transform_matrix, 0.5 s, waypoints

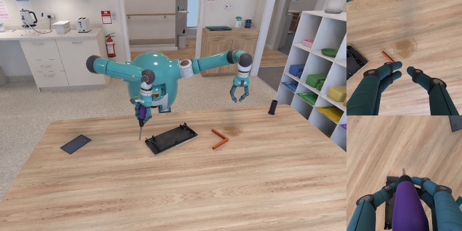R 528 -80 972, 5 -18 -98, -84 -54 6, 24, tips 0 -20 144, 12 22 146, -12 20 146. L 439 481 1002, 0 1 -100, 27 96 1, 10, tips 0 14 146, 12 -12 146, -12 -13 147. Base. Camera 1442 -44 1586, -83 12 -55, 14 99 0
right matrix: 0.544 -0.837 0.051 0.528 -0.820 -0.544 -0.181 -0.080 0.179 0.057 -0.982 0.972; gripper: 0.024; thumb: 0.000 -0.020 0.144; index: 0.012 0.022 0.146; middle: -0.012 0.020 0.146
left matrix: -0.964 0.266 0.001 0.439 0.266 0.964 0.007 0.481 0.001 0.007 -1.000 1.002; gripper: 0.010; thumb: 0.000 0.014 0.146; index: 0.012 -0.012 0.146; middle: -0.012 -0.013 0.147
base: 0.000 0.000 0.000

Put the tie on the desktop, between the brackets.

right matrix: 0.686 -0.726 -0.044 0.557 -0.727 -0.687 -0.013 0.005 -0.020 0.041 -0.999 0.963; gripper: 0.009; thumb: 0.000 0.007 0.130; index: 0.012 -0.003 0.135; middle: -0.012 -0.001 0.137
left matrix: -0.964 0.266 0.001 0.439 0.266 0.964 0.006 0.481 0.001 0.006 -1.000 1.002; gripper: 0.009; thumb: 0.000 0.014 0.145; index: 0.012 -0.013 0.146; middle: -0.012 -0.012 0.147
